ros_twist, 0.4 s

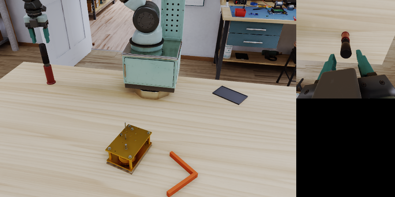R 37 -557 245, 0 0 -100, 26 -97 0, 54. Camera 1126 196 719, -81 -16 -56, -19 98 0

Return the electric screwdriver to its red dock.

twist: {linear: {x: 0.000, y: 0.000, z: 0.012}, angular: {x: 0.00, y: 0.00, z: 0.00}}
gripper: {position: 0.054}
